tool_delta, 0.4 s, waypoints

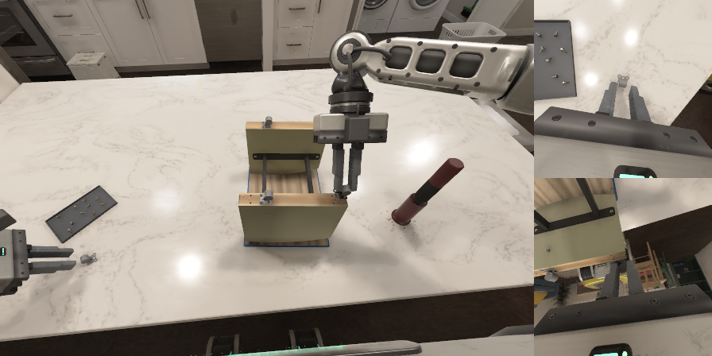R 140 328 235, 2 76 -65, 100 0 3, 14. L -437 497 155, 41 86 30, 59 0 -81, 23. Base. Head -4 53. Camera 1305, 0 80 60, 100 0 0

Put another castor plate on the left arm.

R502499505500499500486 L500500500 B500500500
